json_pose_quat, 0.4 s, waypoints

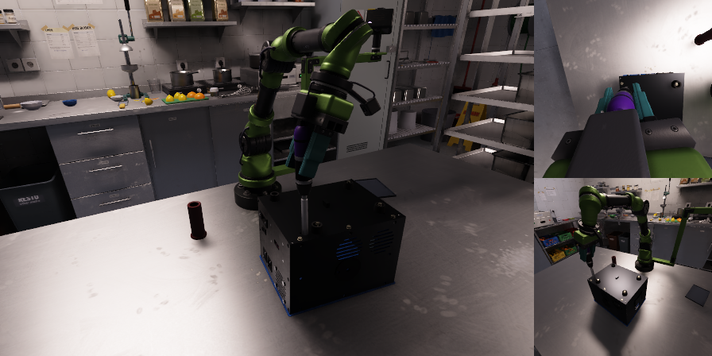R 472 -114 323, 2 -39 -92, -100 0 -2, 35. Camera 886 -369 524, -83 38 -42, 43 90 -3
{"arm": {"position": [0.472, -0.114, 0.323], "rotation": [0.132, 0.692, -0.694, 0.149], "gripper": 0.035}}

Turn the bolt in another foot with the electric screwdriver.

{"arm": {"position": [0.472, -0.113, 0.318], "rotation": [0.132, 0.692, -0.695, 0.145], "gripper": 0.000}}
